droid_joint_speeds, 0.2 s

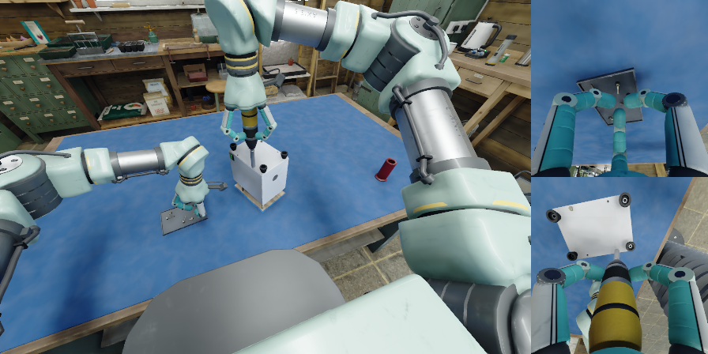R joints 111 26 -88 94 -115 126 39, 482 -114 301, 0 -3 -100, -97 25 -1, 31, tips 0 -30 133, 21 9 132, -16 8 130. L joints 89 16 -106 91 -128 103 -114, 506 89 38, 3 21 -98, -93 -36 -11, 14, tips 0 15 132, 13 -7 132, -13 -7 133. Torso joints 293. Base. Head -19 47. Camera 99 -26 569, 65 -22 -73, -32 -95 0

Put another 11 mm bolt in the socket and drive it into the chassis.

[0.00, 0.00, 0.00, 0.00, 0.00, 0.00, 0.00, 0.89, 0.000, 0.000, 0.000, 0.000, 0.000, 0.000, 0.000, 0.000, 0.000, 0.00, 0.00, 0.00, 0.00, 0.00, 0.00, 0.00, 0.90, 0.000, 0.000, 0.000, 0.000, 0.000, 0.000, 0.000, 0.000, 0.000, 0.000, 0.000, 0.000, 0.00, 0.00, 0.00]
